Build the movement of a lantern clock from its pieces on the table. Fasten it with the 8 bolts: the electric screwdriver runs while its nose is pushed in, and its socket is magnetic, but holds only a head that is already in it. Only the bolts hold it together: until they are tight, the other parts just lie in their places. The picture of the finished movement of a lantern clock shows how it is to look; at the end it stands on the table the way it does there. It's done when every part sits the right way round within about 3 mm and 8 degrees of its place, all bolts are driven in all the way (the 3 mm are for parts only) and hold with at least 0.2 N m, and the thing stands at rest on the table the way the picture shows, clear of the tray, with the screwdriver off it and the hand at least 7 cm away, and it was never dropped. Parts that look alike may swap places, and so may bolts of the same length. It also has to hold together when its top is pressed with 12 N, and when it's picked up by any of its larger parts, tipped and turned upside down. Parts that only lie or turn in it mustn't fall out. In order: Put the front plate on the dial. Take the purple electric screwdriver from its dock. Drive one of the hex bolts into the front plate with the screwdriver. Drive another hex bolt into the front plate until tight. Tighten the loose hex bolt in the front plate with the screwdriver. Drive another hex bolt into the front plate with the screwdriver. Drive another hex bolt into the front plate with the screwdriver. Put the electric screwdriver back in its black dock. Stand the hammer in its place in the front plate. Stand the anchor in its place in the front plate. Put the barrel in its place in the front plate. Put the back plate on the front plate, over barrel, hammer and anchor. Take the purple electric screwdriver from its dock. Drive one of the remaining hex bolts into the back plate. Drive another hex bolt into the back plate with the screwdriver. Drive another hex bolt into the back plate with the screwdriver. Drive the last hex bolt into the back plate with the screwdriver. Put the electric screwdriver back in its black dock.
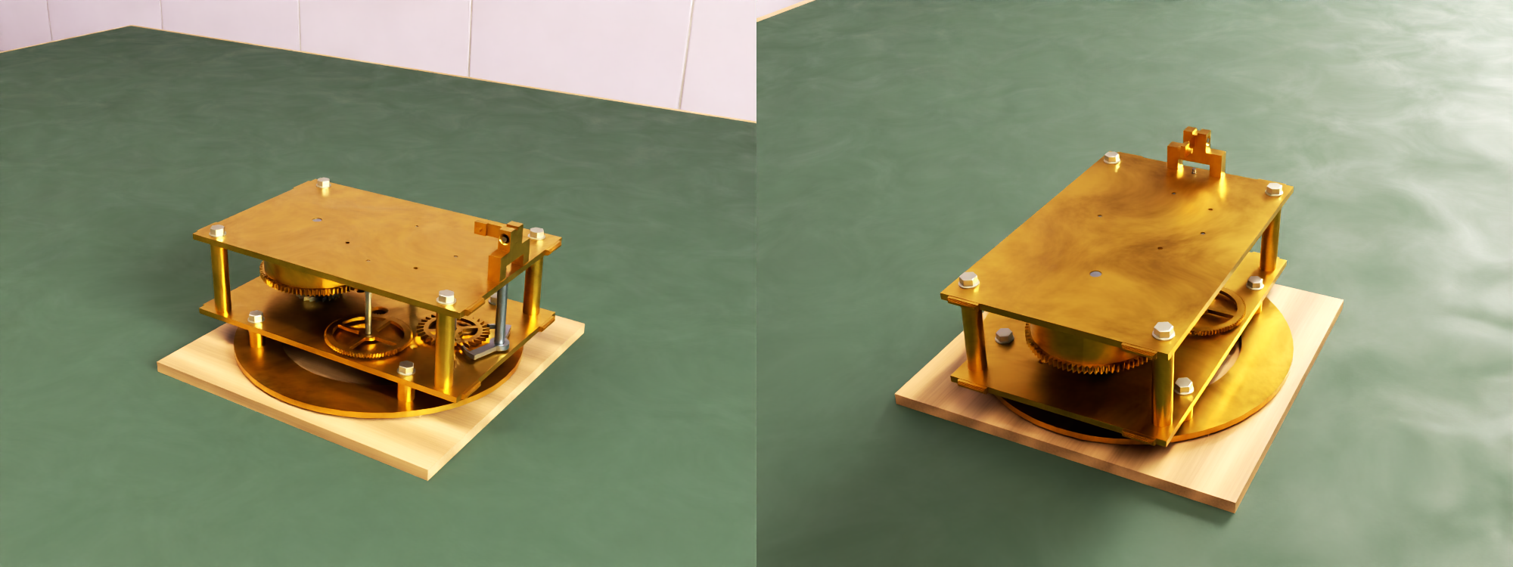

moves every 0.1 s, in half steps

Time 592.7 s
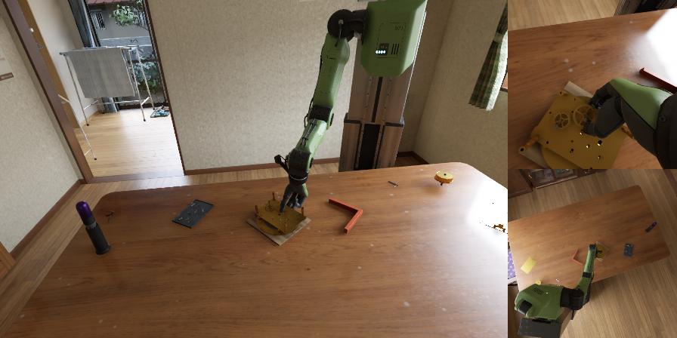C530 R521659446452583472558554561025t515527625i524567625m506567625r490540566e563594505

R498496499
hold
R498498499
R497498497i500498500
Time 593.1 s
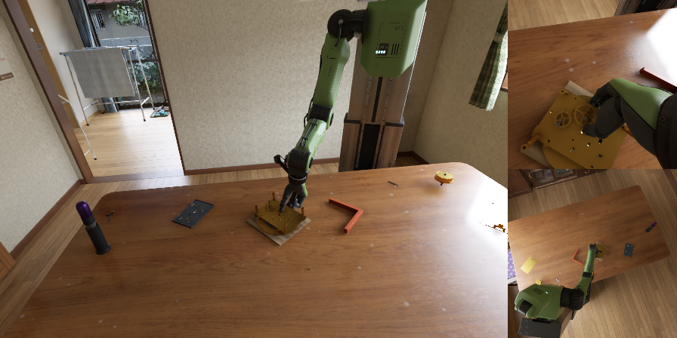C530 R520659446452583472558554561029t515525625i524570625m506569625r490540566e563594505

Ri500497500
R497498497
R497498497i499495500
R497498497i499494500
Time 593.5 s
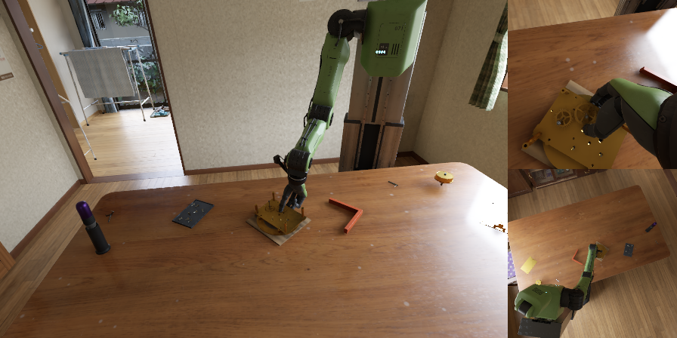C530 R520659446452583473558554561030t515525625i524572625m506569625r490540566e562593504

R495498495i499493500
Ri499492499
Ri499492499
Ri499491498
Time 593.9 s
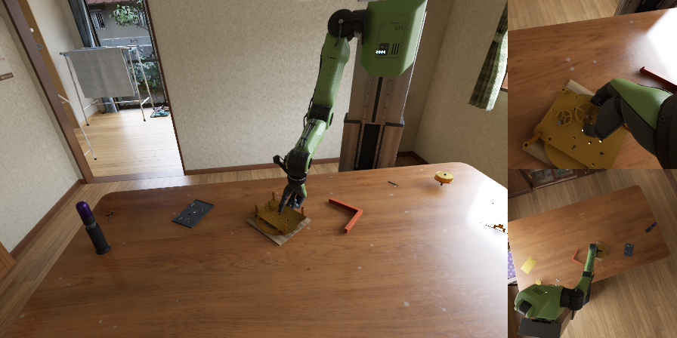C530 R520659445452583473558554561030t515525625i523571626m506569625r490540566e562593504

hold
Ri500491498
hold
hold
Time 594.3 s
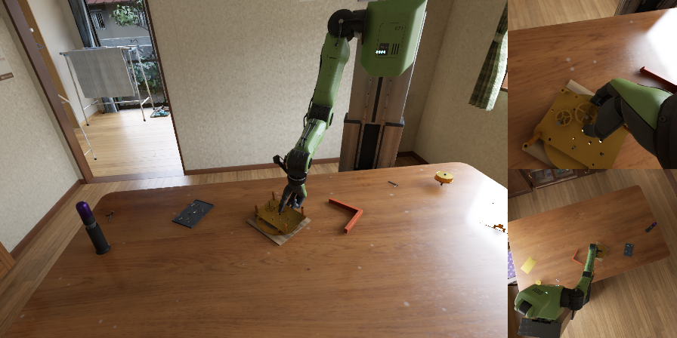C530 R520659445452583473558554561028t515525625i524569625m506569625r490540566e562593504

hold
hold
hold
Ri499494499
hold
hold
hold
hold
hold
hold
hold
hold
Ri499494499
hold
hold
Ri500495499
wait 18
Ri499495500
hold
hold
hold
hold
Ri499493498
hold
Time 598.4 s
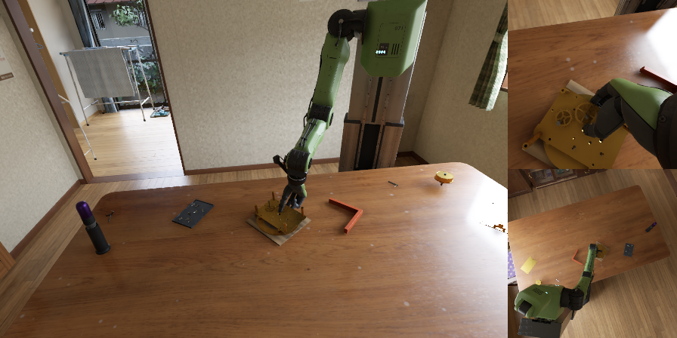C530 R520659445452583473558554561029t515525625i523569626m506569625r490540566e562593504

hold
hold
Ri500495499
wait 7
Ri500496499
hold
hold
hold
hold
hold
Ri499495500
hold
hold
hold
hold
hold
hold
Ri500494498
hold
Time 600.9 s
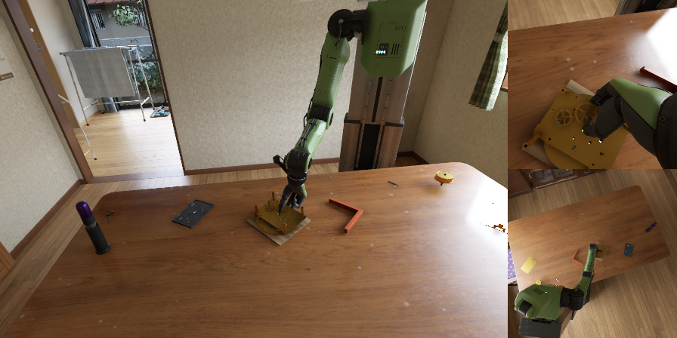C530 R520659445452583473558554561029t515525625i524569626m506569625r490540566e562593504

hold
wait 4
Ri499496500
hold
hold
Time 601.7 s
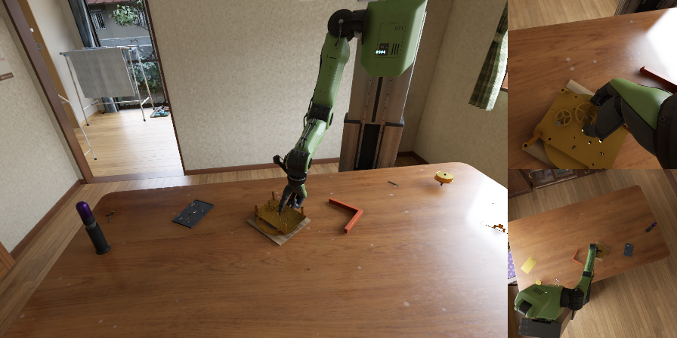C530 R520659445452583473558554561029t515525625i524569625m506569625r490540566e562593504

hold
hold
hold
hold
Ri499494499
hold
hold
Ri500494499
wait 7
Ri499494498
hold
hold
hold
hold
Ri500496500
hold
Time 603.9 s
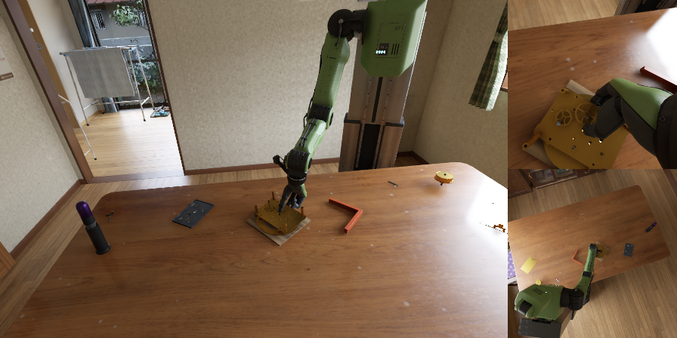C530 R520659445452583473558554561028t515525625i524568625m506569625r490540566e562593504

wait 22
Ri499494499
hold
hold
hold
hold
hold
hold
hold
hold
Ri500495500
hold
hold
Ri499494499
R500498498i499494498
R500498500
R502500501
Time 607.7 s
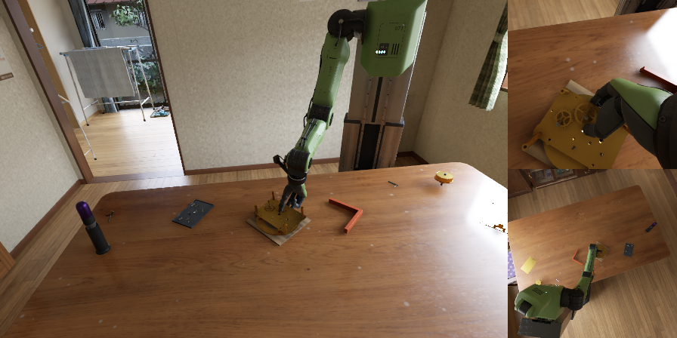C530 R520659446452583473558554561028t515525625i523567625m506569625r490540566e562593504

R505500505
R508500506i500497499
R510500508500502500500
R510500508i500499500
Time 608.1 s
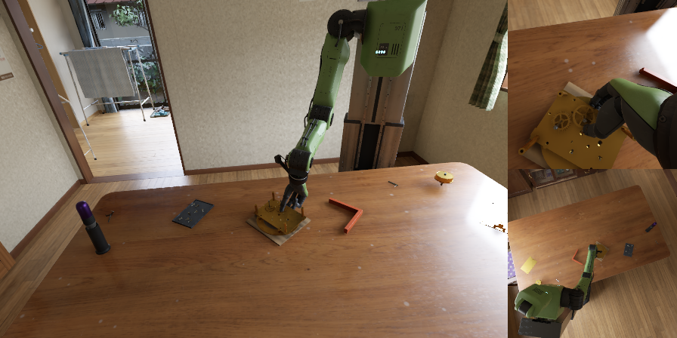C530 R521659447452583473559554560027t515525625i524566625m506569625r490540566e563594506

R508498508
R508498508i500499500
R508498508i500499500
R508498506
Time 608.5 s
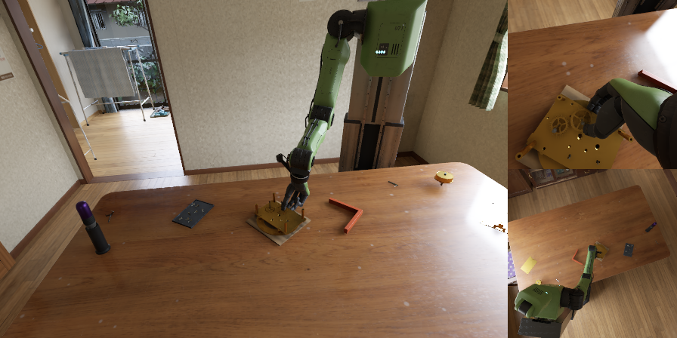C530 R523659448452583473559554560028t515525625i524568625m506569625r490540566e564595508

R505494505500500500500
Ri500501500
R502498501
hold
Ri500501500
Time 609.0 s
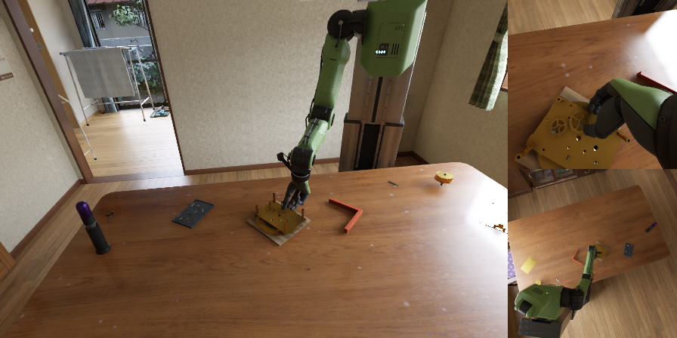C530 R524659449452583473559554560029t515525625i524568625m506569625r490540566e565595508

hold
hold
hold
hold
R500498500
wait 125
R500502500
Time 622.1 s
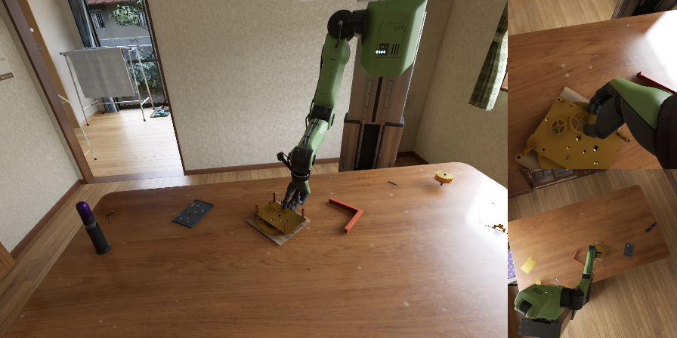C530 R524658449452583473559554560029t515525625i524569625m506569625r490540566e565595509

R498502499
R495502497
hold
R497500497
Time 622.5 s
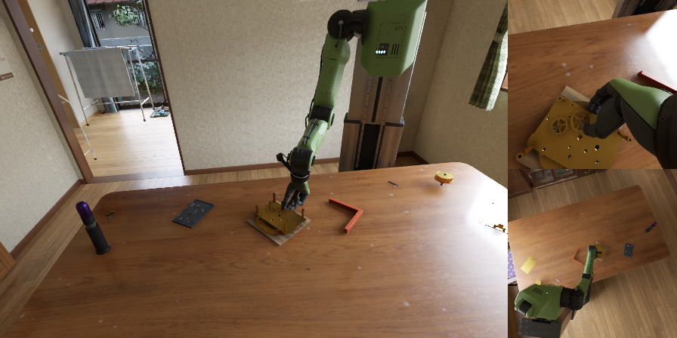C530 R523659449452583473559554560029t515525625i524569625m506569625r490540566e564595508

R497500497
R497500497
R497500497
R495498495
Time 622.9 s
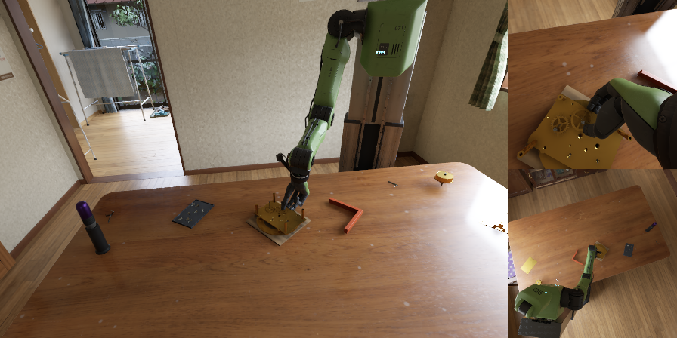C530 R523659448452583473559554560029t515525625i524569625m506570625r490540566e564595507

R495500495
hold
R497500497
hold
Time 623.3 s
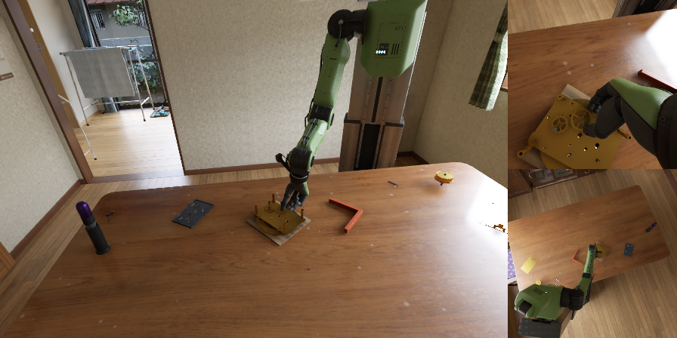C530 R522658447452583473559554560030t515525625i524570625m506570625r490540566e564594507

hold
hold
Ri500499500
hold
Rm500499500
hold
Rm500498500
Ri500498500
hold
hold
Rm500499499
Ri499500500
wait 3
Ri500500499
hold
Ri501500499
hold
hold
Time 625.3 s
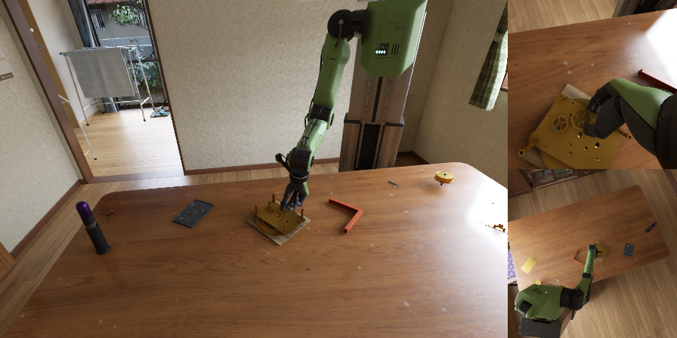C530 R522659447452583473559554560029t515525625i524569625m506569625r490540566e564594506

Ri500500501
Rm500500501
hold
hold
Rm500499500
Ri500499500
hold
Rm500499499
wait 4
Ri499499499
hold
Rm499499500
hold
hold
Rm500499500
hold
Ri500499501
Rm501499500
Ri501499501
Ri501499500
hold
hold
hold
Ri500500499
hold
Ri499500499
hold
Rm499499499
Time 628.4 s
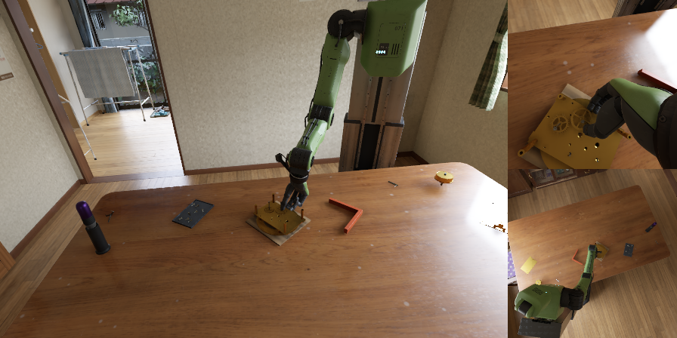C530 R522659447452583473559554560029t515525625i523569625m506569625r490540566e564594506

Ri500499500
hold
hold
Ri500499501
hold
Rm500499500
hold
hold
hold
Ri500499499m501499500
hold
hold
hold
hold
Rm500500501
hold
hold
hold
Rm499499499
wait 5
Ri500500501
hold
hold
Ri500499500
Rm501499500
Ri500499499
hold
hold
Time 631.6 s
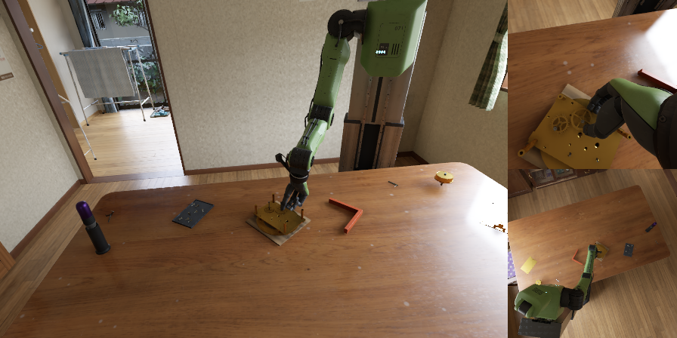C530 R522659447452583473559554560029t515525625i524569625m507569625r490540566e564594506

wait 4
Rm499499500
R498502499m499499499
hold
R497500497
R495500495
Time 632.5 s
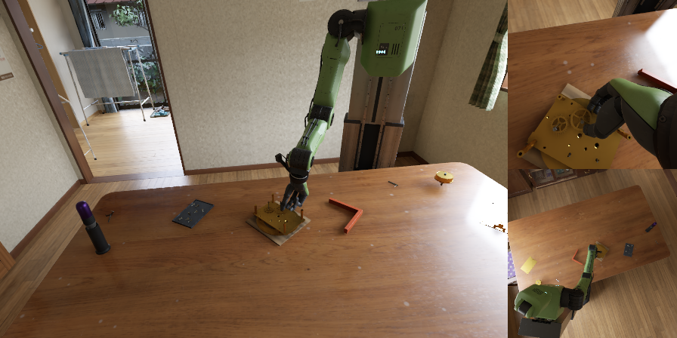C530 R522659447452583473559554560029t515525625i524569625m506569625r490540566e563594506

Rm500500501
hold
R498502499500500500500
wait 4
Rm501499499
